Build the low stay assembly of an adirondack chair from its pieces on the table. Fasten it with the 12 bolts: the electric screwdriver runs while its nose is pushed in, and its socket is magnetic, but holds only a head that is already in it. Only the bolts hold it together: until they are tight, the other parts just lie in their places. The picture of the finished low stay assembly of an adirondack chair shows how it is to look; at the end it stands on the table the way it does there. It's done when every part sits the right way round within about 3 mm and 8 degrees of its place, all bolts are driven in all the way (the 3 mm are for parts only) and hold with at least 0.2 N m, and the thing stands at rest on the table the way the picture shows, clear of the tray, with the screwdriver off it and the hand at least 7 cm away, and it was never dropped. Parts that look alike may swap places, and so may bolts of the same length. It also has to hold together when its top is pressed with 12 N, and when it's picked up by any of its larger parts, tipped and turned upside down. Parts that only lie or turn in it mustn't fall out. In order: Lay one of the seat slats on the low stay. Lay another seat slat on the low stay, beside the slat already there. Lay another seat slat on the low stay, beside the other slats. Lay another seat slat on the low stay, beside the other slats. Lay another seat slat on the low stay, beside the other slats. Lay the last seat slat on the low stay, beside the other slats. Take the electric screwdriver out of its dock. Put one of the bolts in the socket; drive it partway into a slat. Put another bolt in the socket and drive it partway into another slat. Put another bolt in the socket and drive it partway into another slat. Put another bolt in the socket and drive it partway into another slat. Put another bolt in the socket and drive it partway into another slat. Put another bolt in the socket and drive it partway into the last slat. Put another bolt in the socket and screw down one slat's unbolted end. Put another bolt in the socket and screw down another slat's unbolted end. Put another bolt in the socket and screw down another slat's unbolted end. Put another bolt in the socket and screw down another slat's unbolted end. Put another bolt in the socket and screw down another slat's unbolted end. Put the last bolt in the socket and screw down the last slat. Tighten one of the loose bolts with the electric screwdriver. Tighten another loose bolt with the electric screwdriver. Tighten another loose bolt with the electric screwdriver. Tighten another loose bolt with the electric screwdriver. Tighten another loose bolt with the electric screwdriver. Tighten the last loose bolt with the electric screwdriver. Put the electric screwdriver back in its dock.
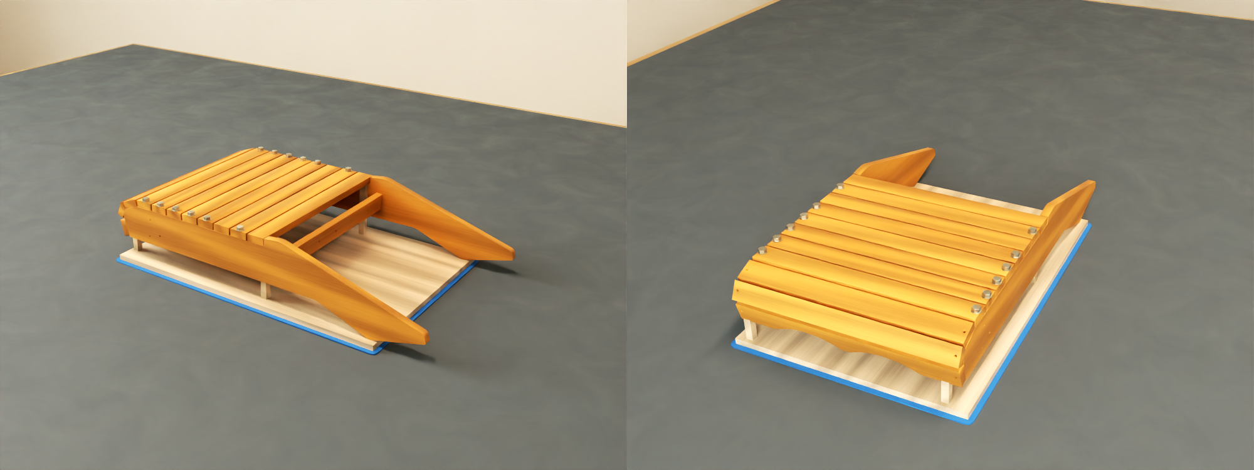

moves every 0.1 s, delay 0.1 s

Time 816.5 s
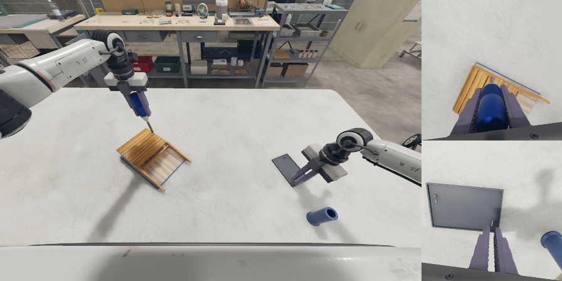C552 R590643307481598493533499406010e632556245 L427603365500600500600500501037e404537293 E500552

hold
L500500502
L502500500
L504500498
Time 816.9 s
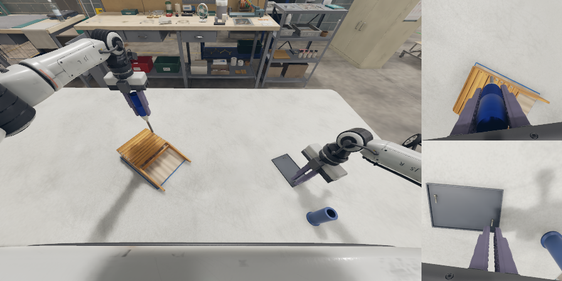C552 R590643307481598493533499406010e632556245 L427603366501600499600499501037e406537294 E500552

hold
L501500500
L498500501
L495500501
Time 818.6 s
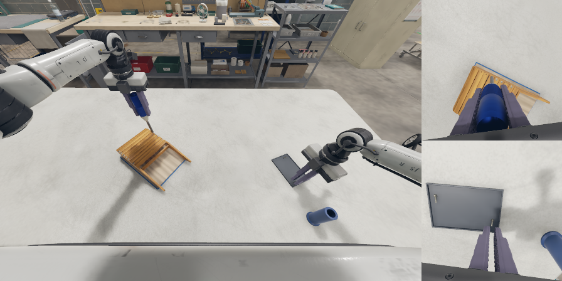C552 R590643307481598493533499406010e632556245 L427603365501600500600499501037e405537293 E500552

hold
hold
hold
hold
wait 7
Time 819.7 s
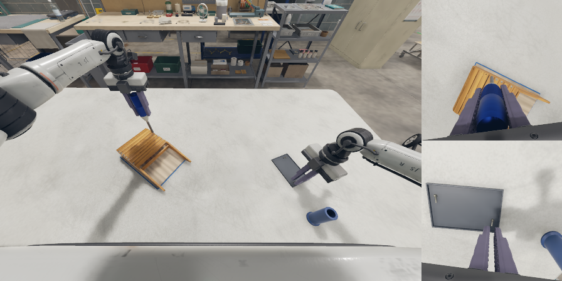C552 R590643307481598493533499406010e632556245 L427603365501600500600499501037e405538293 E500552

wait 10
L500501500
L500502500
L500504500
L500505500
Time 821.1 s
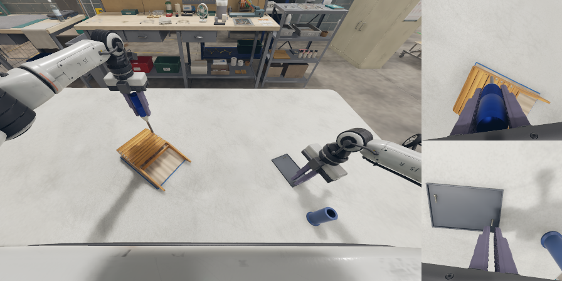C552 R590643307481598493533499406010e632556245 L427603365501600500600499501037e405539293 E500552

L500505500
hold
hold
L500504500
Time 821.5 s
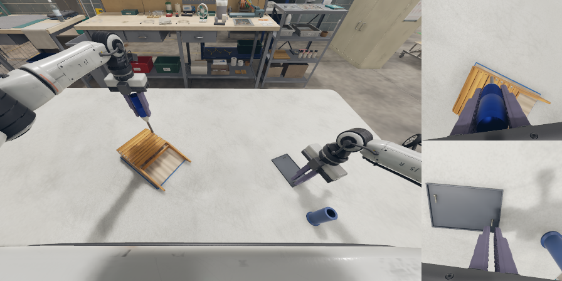C552 R590643307481598493533500406010e632556245 L427603365501600500600499501037e404539293 E500552

hold
L500505500
hold
L500504501
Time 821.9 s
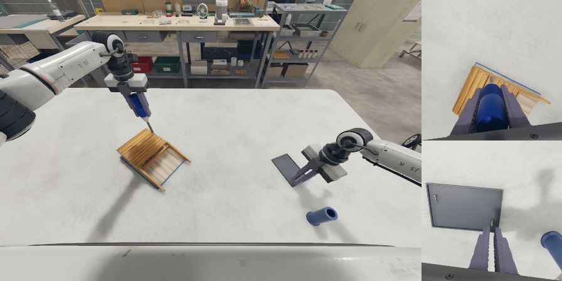C552 R590643307481598493533499406010e632556245 L427604365501600500600499501037e404539293 E500552

hold
hold
L500504500
hold
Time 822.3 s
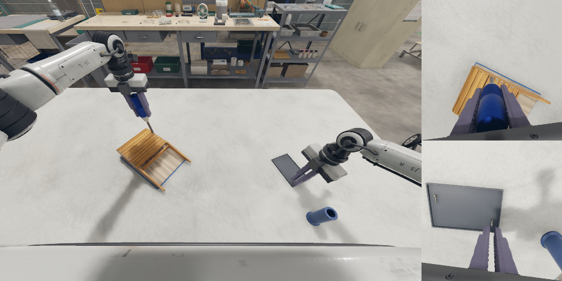C552 R590643307481598493533499406010e632556245 L427604365501600500600499501037e405539293 E500552

hold
hold
L500504500
hold
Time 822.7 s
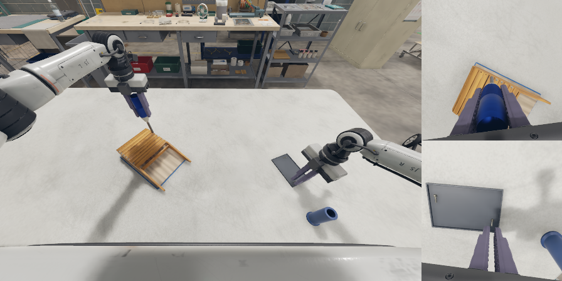C552 R590643307481598493533500406010e632556245 L427604365501600500600499501037e404539293 E500552

L500505500
hold
L500504501
hold
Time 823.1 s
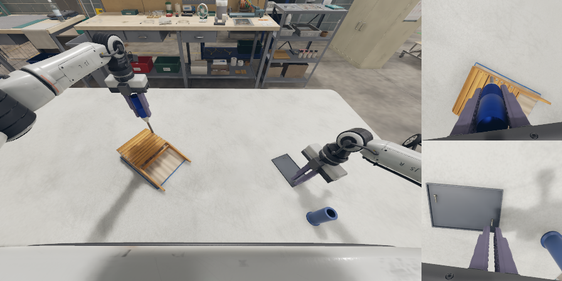C552 R590643307481598493533500406010e632556245 L427604365501600500600499501037e404539293 E500552

hold
L500504500
hold
hold
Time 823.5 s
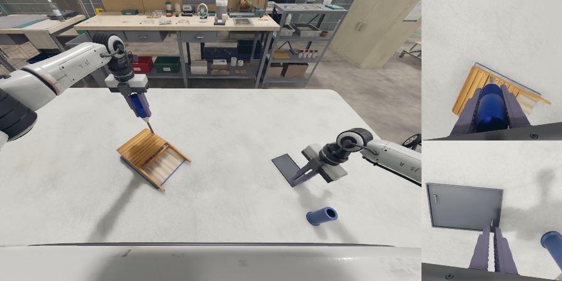C552 R590643307481598493533499406010e632556245 L427604365501600500600499501037e405539293 E500552

hold
L500504500
hold
L500505500
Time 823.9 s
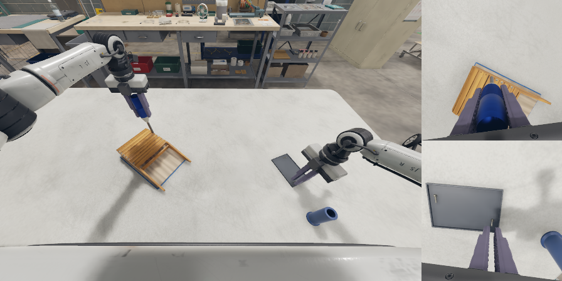C552 R590643307481598493533499406010e632556245 L427604365501600500600499501037e404539293 E500552

hold
hold
hold
hold
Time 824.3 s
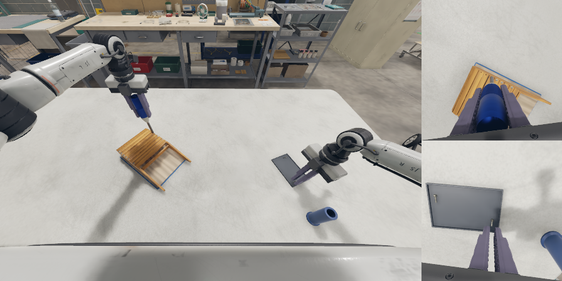C552 R590643307481598493533500406010e632556245 L427604365501600500600499501037e404539293 E500552

hold
hold
hold
hold
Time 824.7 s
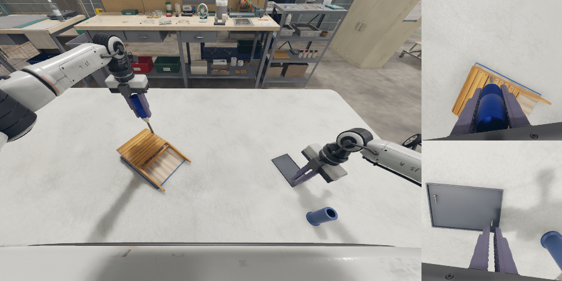C552 R590643307481598493533499406010e632556245 L427605365501600500600499501037e404539293 E500552

L500505501
hold
L500504500
hold
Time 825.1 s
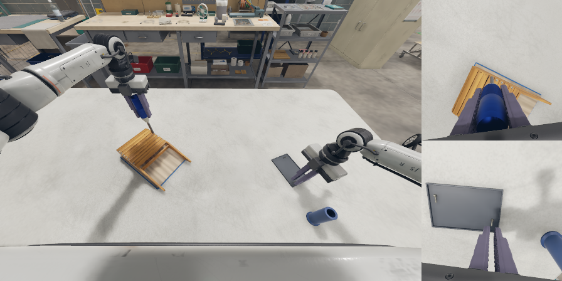C552 R590643307481598493533500406010e632556245 L427605366501600500600499501037e405540293 E500552

hold
hold
hold
hold
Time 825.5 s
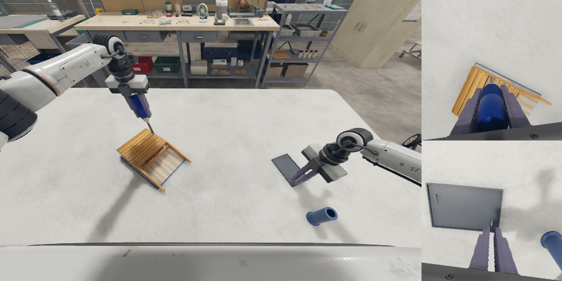C552 R590643307481598493533500406010e632556245 L427605365501600500600499501037e404540293 E500552

hold
hold
hold
hold
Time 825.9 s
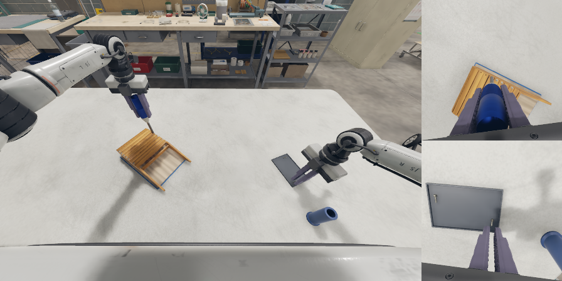C552 R590643307481598493533500406010e632556245 L427605365501600500600499501037e404540293 E500552

hold
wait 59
R500500501500500500503
R501501501
R502503502
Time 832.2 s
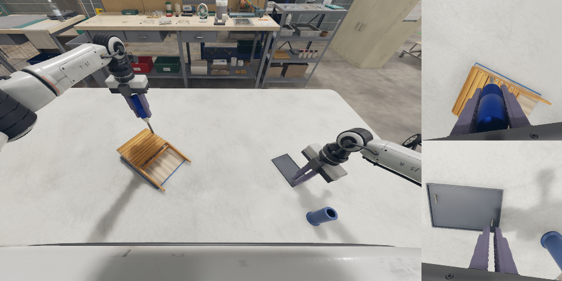C552 R590643307481598493533500406010e632556245 L427605365501600500600499501037e404540293 E500552

R503505502500499500500
R503506502
R502506501500499499500
R501506501
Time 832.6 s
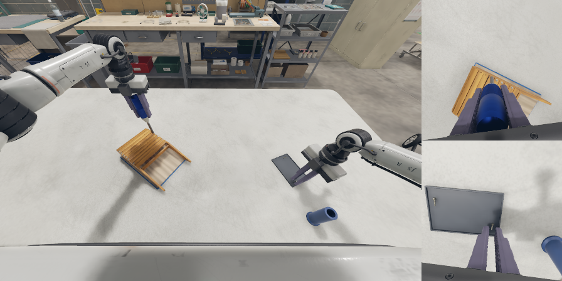C552 R591645308481598493534500406013e631557246 L427605365501600500600499501037e404540293 E500552

R500505501
R500504501
R500503500
R500503500
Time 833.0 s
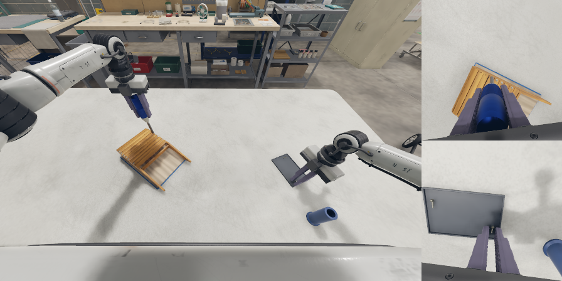C552 R591647308482598493534499406013e631558246 L427605365501600500600499501037e404540293 E500552

hold
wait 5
Re499505498
R499502500500500500495
hold
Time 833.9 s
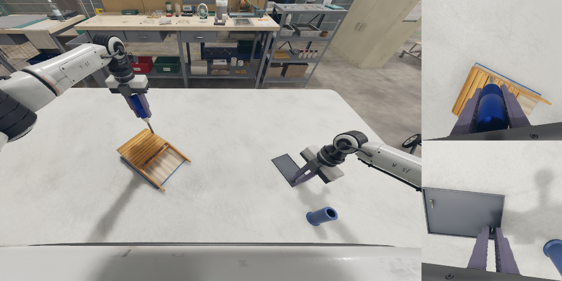C552 R591647308482598493534499406013e630558246 L427605365501600500600499501037e404540293 E500552

hold
hold
hold
hold
